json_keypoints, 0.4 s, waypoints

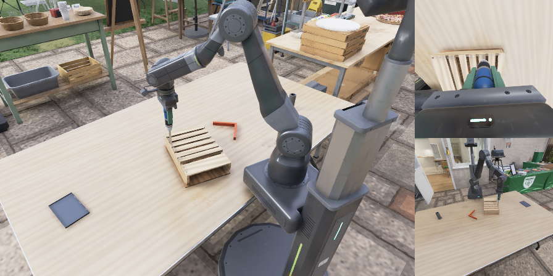R 473 322 980, 0 1 -100, 100 -2 0, 32. Base. Camera -498 633 1645, 71 -36 -61, -46 -89 0
{"arm": {"points": [473.0, 320.7, 1100.4, 446.9, 322.0, 980.5, 498.8, 321.1, 980.4]}, "base": [0.0, 0.0, 0.000]}

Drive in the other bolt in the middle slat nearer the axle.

{"arm": {"points": [472.6, 320.0, 1096.9, 462.5, 322.0, 976.9, 482.5, 321.7, 976.9]}}
